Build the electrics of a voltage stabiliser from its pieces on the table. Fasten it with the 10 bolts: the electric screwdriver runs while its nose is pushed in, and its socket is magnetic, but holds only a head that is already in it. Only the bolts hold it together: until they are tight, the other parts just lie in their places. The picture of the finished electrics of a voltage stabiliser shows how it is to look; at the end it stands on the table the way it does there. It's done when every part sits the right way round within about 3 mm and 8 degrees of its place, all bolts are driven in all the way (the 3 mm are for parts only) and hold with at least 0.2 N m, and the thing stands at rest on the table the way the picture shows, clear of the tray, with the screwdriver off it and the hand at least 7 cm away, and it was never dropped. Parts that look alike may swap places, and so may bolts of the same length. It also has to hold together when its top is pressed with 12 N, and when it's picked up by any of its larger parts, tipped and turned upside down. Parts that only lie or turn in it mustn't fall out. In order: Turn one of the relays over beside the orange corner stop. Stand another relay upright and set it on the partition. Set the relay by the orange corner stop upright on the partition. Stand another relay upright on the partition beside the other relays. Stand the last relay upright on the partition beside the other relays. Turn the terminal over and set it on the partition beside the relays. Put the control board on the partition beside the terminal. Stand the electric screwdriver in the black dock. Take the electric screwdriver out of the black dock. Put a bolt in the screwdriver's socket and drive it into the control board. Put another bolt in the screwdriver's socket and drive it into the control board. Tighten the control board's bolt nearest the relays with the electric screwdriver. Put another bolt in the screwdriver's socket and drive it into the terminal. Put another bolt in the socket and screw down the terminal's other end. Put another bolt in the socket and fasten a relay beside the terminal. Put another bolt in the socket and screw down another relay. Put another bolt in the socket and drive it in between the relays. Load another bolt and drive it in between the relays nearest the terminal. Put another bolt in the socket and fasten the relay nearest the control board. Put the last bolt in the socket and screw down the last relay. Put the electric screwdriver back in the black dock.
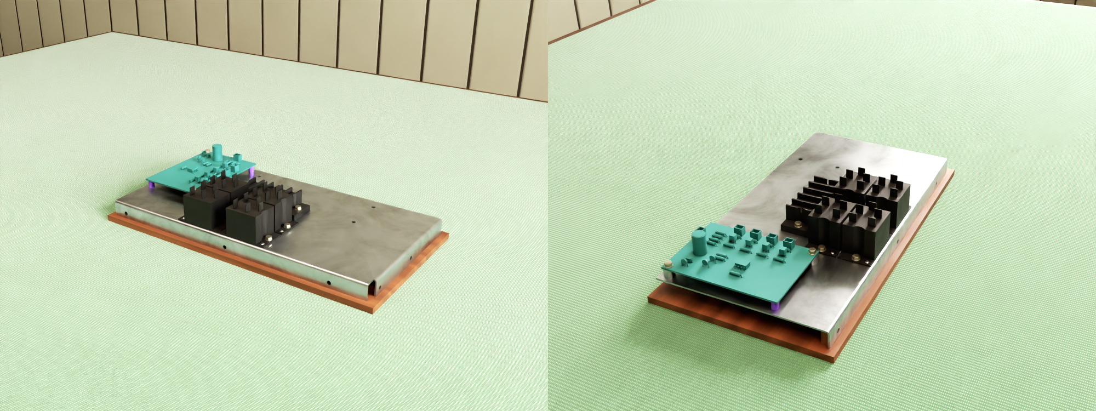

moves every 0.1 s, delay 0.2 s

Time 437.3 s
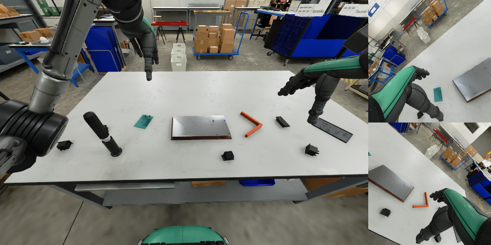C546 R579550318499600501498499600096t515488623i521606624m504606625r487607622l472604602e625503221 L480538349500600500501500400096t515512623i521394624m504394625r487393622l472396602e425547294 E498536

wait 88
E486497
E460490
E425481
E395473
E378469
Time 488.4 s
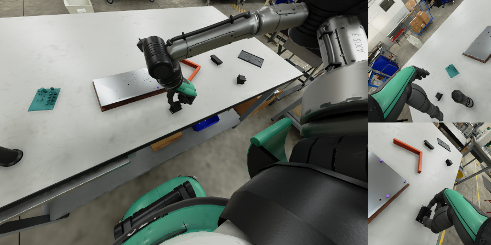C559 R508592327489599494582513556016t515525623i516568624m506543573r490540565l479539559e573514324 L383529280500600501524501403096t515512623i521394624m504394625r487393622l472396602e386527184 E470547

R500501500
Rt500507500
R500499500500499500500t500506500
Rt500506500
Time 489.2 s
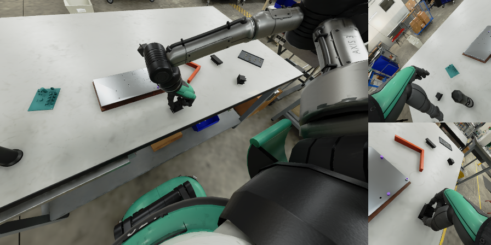C559 R508594327489599493581513557015t515529625i515574626m506543574r490540566l478539560e572515324 L383529280500600501524501403096t515512623i521394624m504394625r487393622l472396602e386526184 E470547

Rt502518495i502482496
Rm500500497r500500497l501500497
Rm500500497r500500497l501500498
Rm500500497l500500498
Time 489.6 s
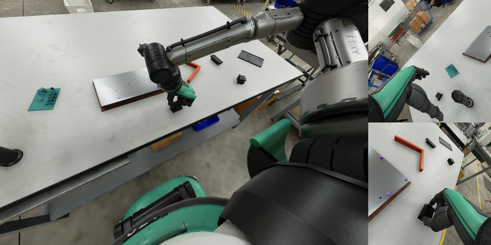C559 R508594327489599493581513557013t515529624i515571625m506543571r490540563l479539557e572515324 L383529280500600501524501403096t515512623i521394624m504394625r487393622l472396602e386526184 E470547

Rm500500497r500500497l500500498
Rm500500497l500500498
Rm500500497r500501497l500501498
Rm500500497l500501498
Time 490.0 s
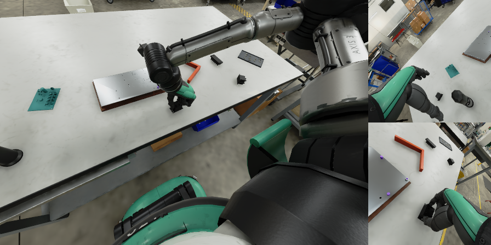C559 R508594327489599493581513557013t515530624i516571625m506543567r490540560l479539554e572515324 L383529280500600501524501403096t515512623i521394624m504394625r487393622l472396602e386526184 E470547

Rr500501498
Rm500501498r500501498l500501499
Rl500501499
Rm500501499r499501499
Rr499502499l500501499
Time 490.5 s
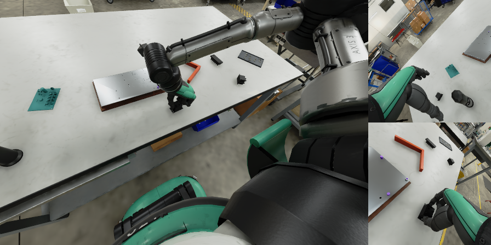C559 R508594327489599493581513557013t515530624i516571625m506544563r490541556l478541552e572515324 L383529280500600501524501403096t515512623i521394624m504394625r487393622l472396602e386526184 E470547

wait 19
R501494500500498500500
R501486500500495500500e505491497
R500481500500490500500 Le500500501
R499481500500485500500
R496481503500482500500
